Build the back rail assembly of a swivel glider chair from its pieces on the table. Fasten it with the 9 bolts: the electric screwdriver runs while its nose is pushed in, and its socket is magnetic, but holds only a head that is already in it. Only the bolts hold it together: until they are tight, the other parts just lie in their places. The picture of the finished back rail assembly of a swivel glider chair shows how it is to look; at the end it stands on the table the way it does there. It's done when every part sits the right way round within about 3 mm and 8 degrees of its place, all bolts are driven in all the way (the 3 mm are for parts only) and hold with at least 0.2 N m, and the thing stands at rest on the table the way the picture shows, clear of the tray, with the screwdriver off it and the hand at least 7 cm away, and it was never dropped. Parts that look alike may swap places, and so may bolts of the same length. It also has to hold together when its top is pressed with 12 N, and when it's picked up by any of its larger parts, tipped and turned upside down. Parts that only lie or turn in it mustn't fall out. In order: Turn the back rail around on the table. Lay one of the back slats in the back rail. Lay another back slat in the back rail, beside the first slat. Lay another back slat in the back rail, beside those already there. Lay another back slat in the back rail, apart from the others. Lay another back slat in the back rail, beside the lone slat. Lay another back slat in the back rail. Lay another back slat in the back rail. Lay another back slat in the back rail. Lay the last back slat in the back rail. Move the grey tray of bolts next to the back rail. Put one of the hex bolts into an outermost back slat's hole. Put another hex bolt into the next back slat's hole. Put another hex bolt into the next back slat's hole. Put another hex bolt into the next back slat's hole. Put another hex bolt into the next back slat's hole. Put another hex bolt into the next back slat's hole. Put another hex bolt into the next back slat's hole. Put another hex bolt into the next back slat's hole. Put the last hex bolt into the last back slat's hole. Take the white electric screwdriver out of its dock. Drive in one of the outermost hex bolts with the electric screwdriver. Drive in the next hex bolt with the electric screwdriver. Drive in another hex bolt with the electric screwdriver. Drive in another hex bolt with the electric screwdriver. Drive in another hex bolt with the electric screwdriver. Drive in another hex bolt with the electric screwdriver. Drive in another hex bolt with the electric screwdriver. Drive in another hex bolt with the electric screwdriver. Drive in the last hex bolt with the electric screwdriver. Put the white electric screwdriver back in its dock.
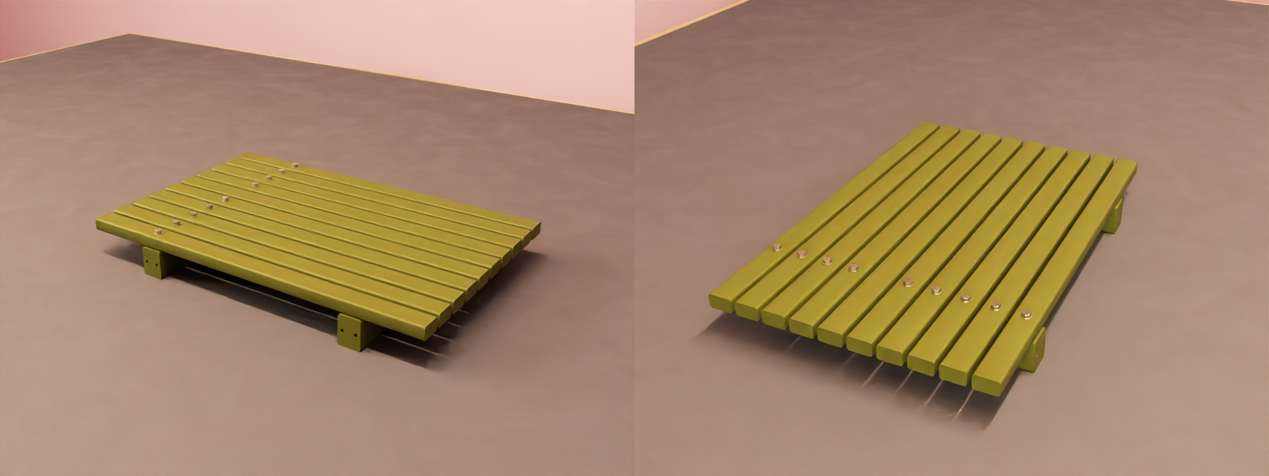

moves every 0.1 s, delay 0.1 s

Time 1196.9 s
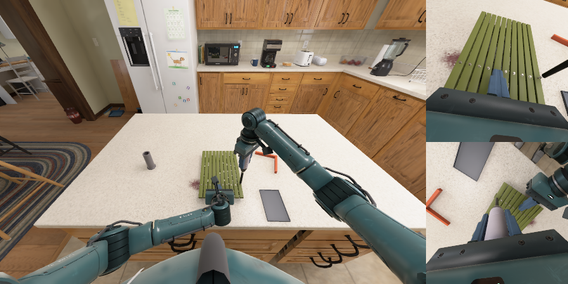C539 R531611348497600498427496431034e577579294 L507646345495557582600504503000e437603275 E500539

hold
hold
hold
hold
hold
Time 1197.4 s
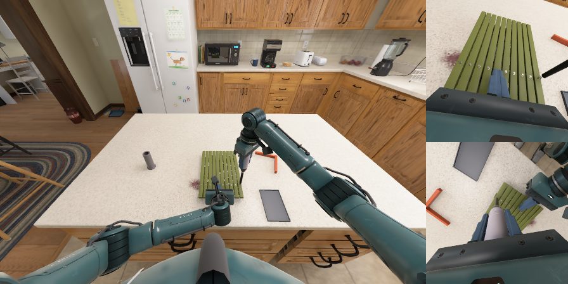C539 R531611348497600498427496431034e577579294 L507646345495557582600504503000e437603275 E500539

hold
hold
R499501501
R498503501
R499503500500499500500
